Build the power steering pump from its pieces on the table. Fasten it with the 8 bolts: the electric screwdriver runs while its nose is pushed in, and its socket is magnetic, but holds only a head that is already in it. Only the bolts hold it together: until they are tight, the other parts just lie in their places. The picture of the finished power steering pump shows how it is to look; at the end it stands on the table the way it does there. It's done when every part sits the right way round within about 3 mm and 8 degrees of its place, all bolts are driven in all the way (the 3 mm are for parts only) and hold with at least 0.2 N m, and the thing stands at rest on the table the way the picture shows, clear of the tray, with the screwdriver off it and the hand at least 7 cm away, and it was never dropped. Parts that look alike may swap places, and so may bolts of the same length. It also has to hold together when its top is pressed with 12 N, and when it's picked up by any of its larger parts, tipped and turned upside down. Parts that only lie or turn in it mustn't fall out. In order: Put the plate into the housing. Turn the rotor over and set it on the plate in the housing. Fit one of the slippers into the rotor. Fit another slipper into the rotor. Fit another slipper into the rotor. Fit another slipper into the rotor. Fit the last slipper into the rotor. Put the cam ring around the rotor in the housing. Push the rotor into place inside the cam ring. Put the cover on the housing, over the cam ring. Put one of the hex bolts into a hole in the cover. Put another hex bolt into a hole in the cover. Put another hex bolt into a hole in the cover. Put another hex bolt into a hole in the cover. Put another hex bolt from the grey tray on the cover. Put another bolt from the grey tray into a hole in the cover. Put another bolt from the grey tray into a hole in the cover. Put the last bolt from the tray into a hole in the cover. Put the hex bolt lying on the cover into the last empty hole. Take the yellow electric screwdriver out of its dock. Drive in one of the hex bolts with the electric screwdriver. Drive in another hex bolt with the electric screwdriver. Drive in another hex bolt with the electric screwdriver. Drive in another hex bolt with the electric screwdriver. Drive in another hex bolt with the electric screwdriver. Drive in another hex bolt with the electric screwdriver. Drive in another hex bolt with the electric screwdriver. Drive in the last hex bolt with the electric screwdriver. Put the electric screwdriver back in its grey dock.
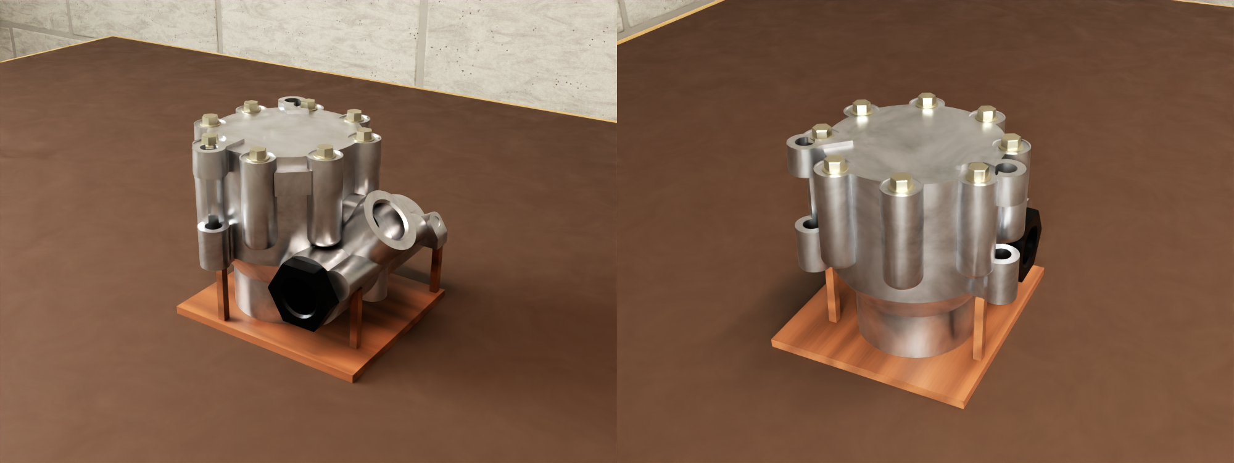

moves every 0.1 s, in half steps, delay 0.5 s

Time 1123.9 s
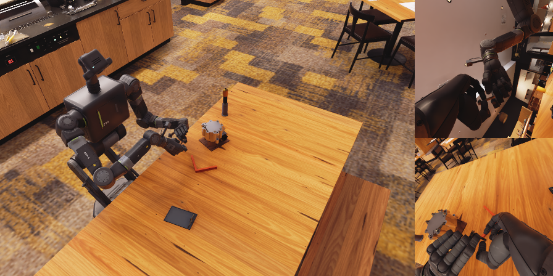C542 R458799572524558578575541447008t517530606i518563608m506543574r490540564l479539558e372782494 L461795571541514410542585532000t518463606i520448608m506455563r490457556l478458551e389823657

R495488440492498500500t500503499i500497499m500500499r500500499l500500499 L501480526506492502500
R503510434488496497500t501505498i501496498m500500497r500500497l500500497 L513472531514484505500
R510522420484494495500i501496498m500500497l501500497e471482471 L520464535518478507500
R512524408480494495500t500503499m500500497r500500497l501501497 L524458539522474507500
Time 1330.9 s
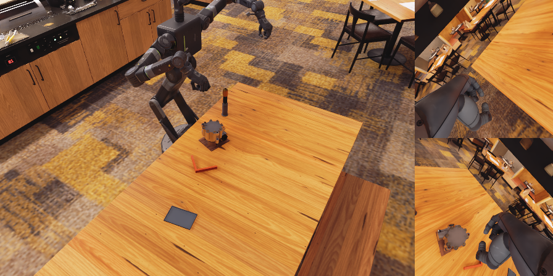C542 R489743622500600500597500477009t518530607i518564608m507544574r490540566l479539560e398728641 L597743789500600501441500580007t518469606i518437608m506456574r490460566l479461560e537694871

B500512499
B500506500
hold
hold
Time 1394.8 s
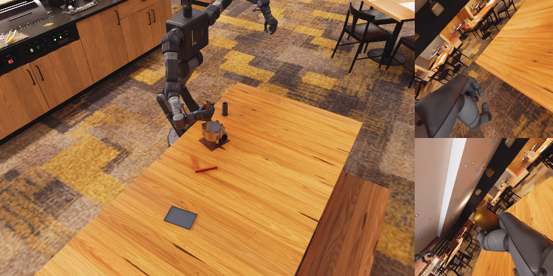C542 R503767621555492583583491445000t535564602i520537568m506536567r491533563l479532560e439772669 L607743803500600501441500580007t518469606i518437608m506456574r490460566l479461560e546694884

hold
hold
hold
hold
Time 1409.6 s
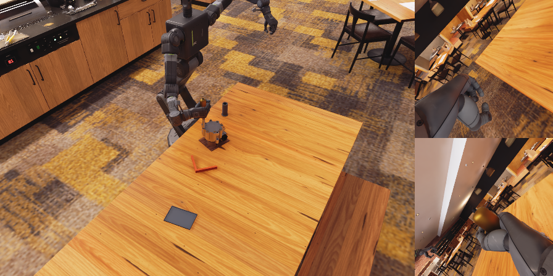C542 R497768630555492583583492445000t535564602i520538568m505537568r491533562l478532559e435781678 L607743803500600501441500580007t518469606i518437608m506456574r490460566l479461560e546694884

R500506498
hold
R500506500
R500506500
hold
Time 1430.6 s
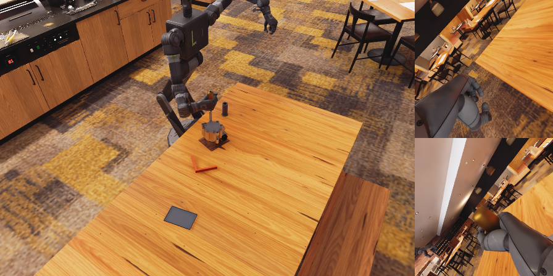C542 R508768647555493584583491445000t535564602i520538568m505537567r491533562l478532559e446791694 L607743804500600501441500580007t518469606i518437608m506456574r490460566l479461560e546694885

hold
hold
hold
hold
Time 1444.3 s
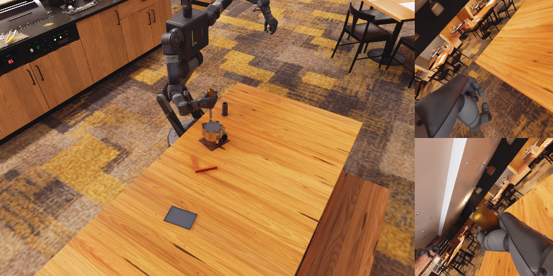C542 R508764647554492584583492445000t535564602i520538568m505537567r491533562l478532559e439791691 L607743803500600501441500580007t518469606i518437608m506456574r490460566l479461560e546694884

R498506500l500509489
R498508498
R498508496502502500500
R500510496
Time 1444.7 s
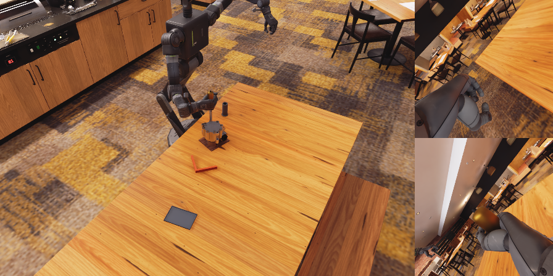C542 R508767646554492584583491445000t535564602i520538568m505537567r491533562l478532559e439791692 L607743803500600501441500580007t518469606i518437608m506456574r490460566l479461560e546694884

R500510498504500498500
R500510500m499509490r499511492
R498506498
R500506500
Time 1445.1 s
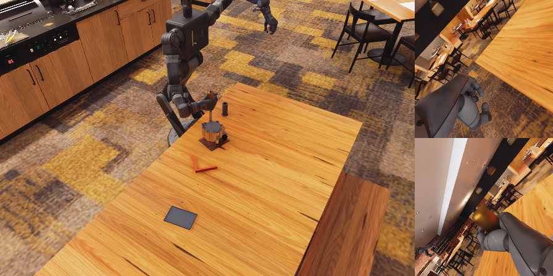C542 R507768647554493584583491445000t535564602i520538568m505537567r491533562l478532559e439791692 L607743803500600501441500580007t518469606i518437608m506456574r490460566l479461560e546694884

R500506500
R500506500l499509488
hold
hold
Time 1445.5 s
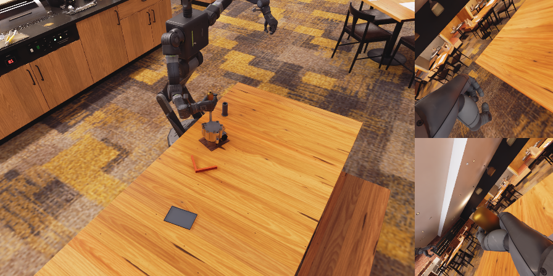C542 R507769646555492583583491445000t535564602i520538568m505537568r491533563l478532559e439791692 L607743803500600501441500581007t518469606i518437608m506456574r490460566l479461560e546694884

hold
hold
hold
hold
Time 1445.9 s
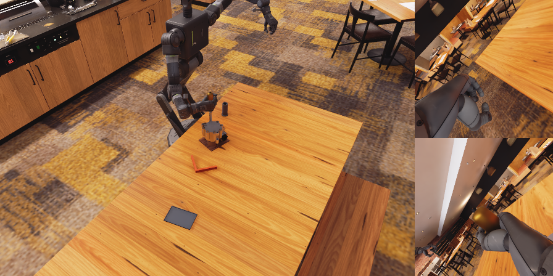C542 R507769647555493583583491445000t535564602i520538568m505537568r491533563l478532559e439791692 L607743803500600501441500580007t518469606i518437608m506456574r490460566l479461560e546694884

R500506500m500508489
hold
hold
hold
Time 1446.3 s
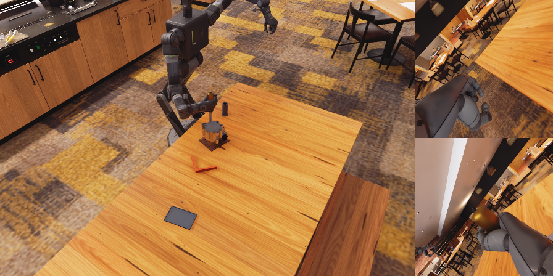C542 R507769647555492583583491445000t535564602i520538568m505537568r491533563l478532559e439791692 L607743803500600501441500580007t518469606i518437608m506456574r490460566l479461560e546694884

R502506498
Rl500509488
R500506500
R500506500
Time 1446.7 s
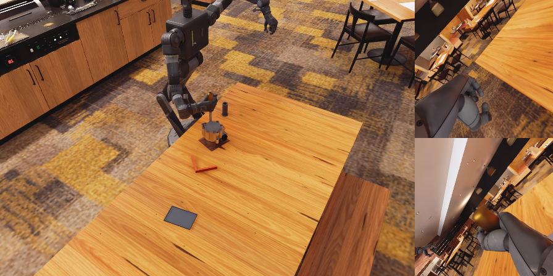C542 R507769647555493583583491445000t535564602i520538568m506537567r491533563l478532559e439791692 L607743803500600501441500580007t518469606i518437608m506456574r490460566l479461560e546694884

hold
Rm499509490
hold
R500506500
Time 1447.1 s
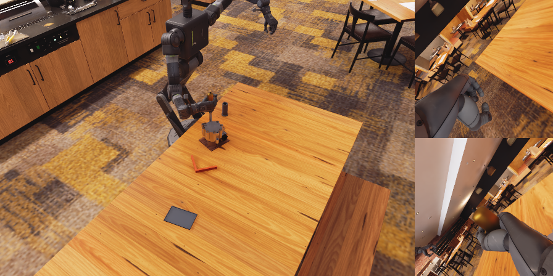C542 R507770646555493583583491445000t535564602i520538568m506537567r491533563l478532559e439791692 L607743803500600501441500580007t518469606i518437608m506456574r490460566l479461560e546694884

Ri500506488
hold
R500506498
hold
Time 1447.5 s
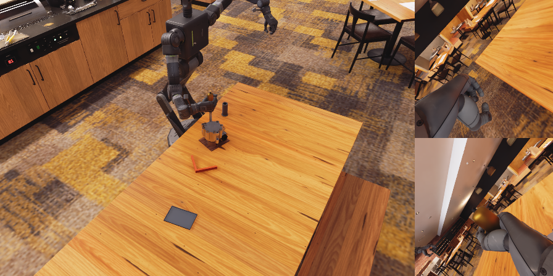C542 R507770647555493583583491445000t535564602i520538568m505537567r491533563l478532559e439791692 L607743803500600501441500580007t518469606i518437608m506456574r490460566l479461560e546694884

hold
hold
R500506500r498511492
hold
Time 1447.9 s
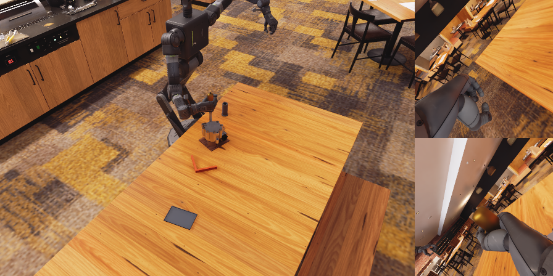C542 R507770647554493584583491445000t535564602i520538568m505537568r491533562l478532559e439791692 L607743803500600501441500580007t518469606i518437608m506456574r490460566l479461560e546694884

hold
R500506498
hold
hold
R500508498l499509489
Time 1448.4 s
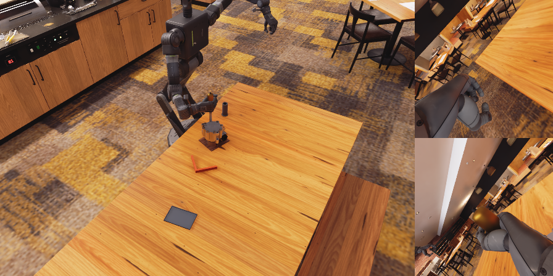C542 R507770647555493584583491445000t535564602i520538568m505537568r491533562l478532559e439791692 L607743803500600501441500580007t518469606i518437608m506456574r490460566l479461560e546694884

hold
hold
hold
hold
hold
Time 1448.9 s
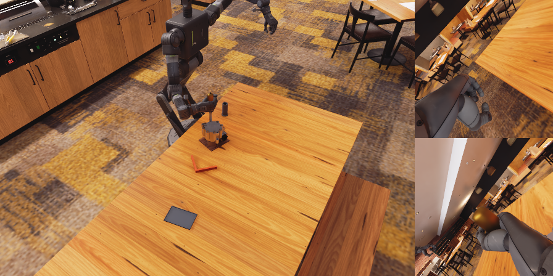C542 R507770647555493584583491445000t535564602i520538568m505537568r490533562l478532559e439791692 L607743803500600501441500580007t518469606i518437608m506456574r490460566l479461560e546694884

Re476498497
Ri501506489
hold
R500506498
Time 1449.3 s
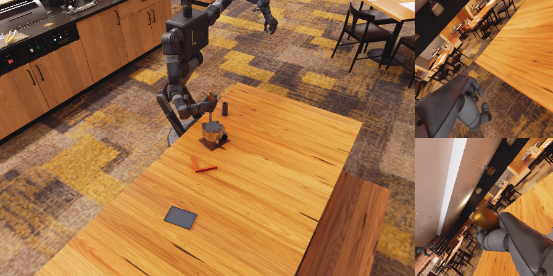C542 R507771647555493583583491445000t535564602i520538568m505537568r490533563l478532559e439791692 L607743804500600501441500580007t518469606i518437608m506456574r490460566l479461560e546694884

hold
Rl500509488
hold
hold
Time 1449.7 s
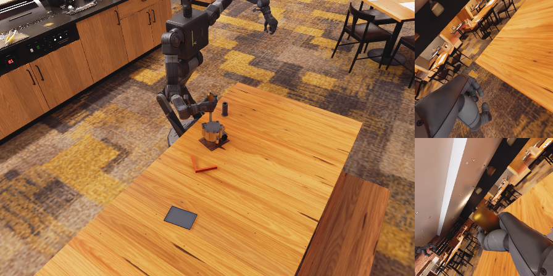C542 R507770647555493583583491445000t535564602i520538568m505537568r490533563l478532559e436791691 L607743803500600501441500580007t518469606i518437608m506456574r490460566l479461560e546694884

Rr499511492
hold
Rm500508489
hold
hold
hold
Ri500507489
hold
hold
hold
Rl499508488
Rm499509489
hold
hold
hold
hold
hold
hold
Rr498510491
Rl500509488
Ri501506488
Rm499509490
hold
Rr499511492
hold
hold
hold
hold
hold
hold
hold
hold
hold
hold
Ri500506489
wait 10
Rm500508489
hold
hold
hold
Rr498511492
hold
hold
hold
hold
hold
Rl499508487
Ri501506488
hold
Rm499509490
Rr499511492l500509488
hold
hold
hold
hold
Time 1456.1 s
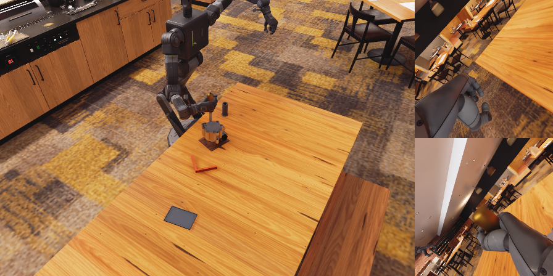C542 R507770647555493583583491445000t535564602i520538568m505537568r490533563l478532559e436791691 L607743803500600501441500580007t518469606i518437608m506456574r490460566l479461560e546694884

hold
hold
hold
Ri500506489
hold
hold
hold
hold
hold
hold
hold
hold
hold
hold
hold
Rr498511492
hold
hold
hold
hold
hold
hold
hold
Rl500509489
hold
hold
Rr499511492
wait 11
Rl499509488
hold
hold
hold
hold
hold
hold
hold
hold
hold
hold
Ri501506489
hold
hold
hold
Rl500509488
hold
hold
Rr498511492
hold
hold
hold
hold
hold
hold
hold
hold
hold
hold
Ri500507489
hold
hold
hold
Rm500508489
Rl499509488
hold
Rr499511492
hold
hold
hold
Rm499509489
hold
hold
hold
hold
Ri501506488
hold
hold
Rl500509488
hold
hold
hold
hold
hold
hold
hold
Rm499509490
hold
hold
hold
hold
hold
Ri500506489
Rr498510491
hold
hold
hold
Rl499509488
Rr499511492
hold
hold
hold
hold
hold
hold
hold
hold
Rm500508489
hold
hold
Rl500509488
hold
Ri501506488
hold
hold
hold
hold
hold
hold
hold
Rm499509490r498511492
hold
hold
Ri500506489
hold
hold
hold
hold
hold
hold
Rr499511492
hold
hold
hold
hold
hold
hold
Rl499508488
hold
hold
hold
hold
hold
Rl500509488
hold
hold
hold
R500500500502500500500
R500494500500500502500
R500490500
R498486498
R498478498
R498474500
R498476502
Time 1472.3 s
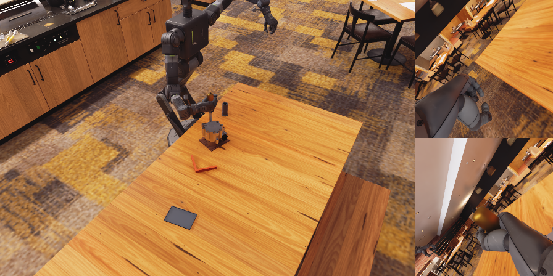C542 R508770647555493584583491445000t535564602i520538568m505537568r491533563l478532559e436791691 L607743803500600501441500580007t518469606i518437608m506456574r490460566l479461560e546694884

R500478504
R505476514
R515478533500498500500
R523492559500494500500
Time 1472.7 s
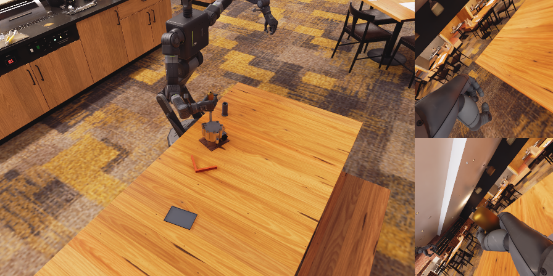C542 R508768646555493583583491445000t535564602i520538568m505537568r491533563l478532559e436790691 L607743803500600501441499580007t518469606i518437608m506456574r490460566l479461560e546694884

R528506581m500508489
R534516598498492502500
R537518602498492500500i501506488
R537518602498492500500e491520560
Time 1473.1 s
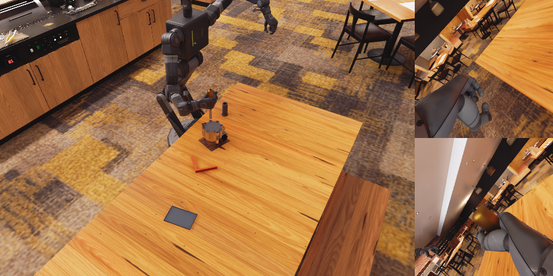C542 R508763648555493584583492445000t535564602i520538568m505537568r491533563l478532559e436791692 L607743803500600501441500580007t518469606i518437608m506456574r490460566l479461560e546694884

R537518600500494500500e464514544
R537518600500492500500e454508534
R536518598500492500500e457504524
R538518598498492500500e471504527
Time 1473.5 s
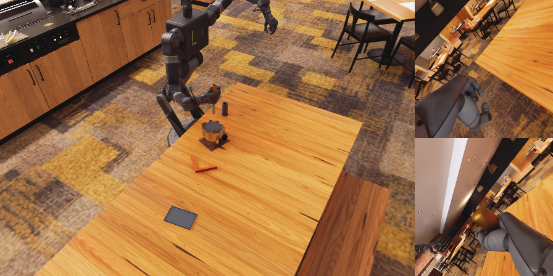C542 R514765665551493586586492449000t535564602i520538568m506537567r491533563l478532559e436796703 L607743803500600501441500580007t518469606i518437608m506456574r490460566l479461560e546694884

R538518596498494502500e473502521
R534520586498494500500e477500515
R525526571500494500500e476498507
R514536543m499509490
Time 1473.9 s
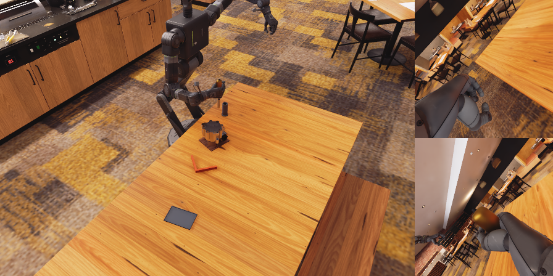C542 R522769685546492588588492453000t535564602i520538568m506537567r491533562l478532559e430798711 L607743803500600501441500580007t518469606i518437608m506456574r490460566l479461560e546694884

R503538516
R500526500
hold
Rl499508488
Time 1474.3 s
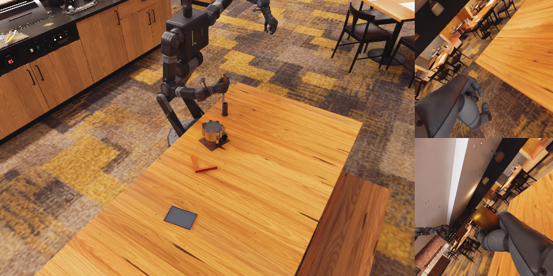C542 R529773703542493591590491458000t535564602i520538568m506537567r491533562l478532559e425798715 L607743803500600501441500580007t518469606i518437608m506456574r490460566l479461560e546694884

hold
hold
hold
R498498498i500507489r498511492l500509488
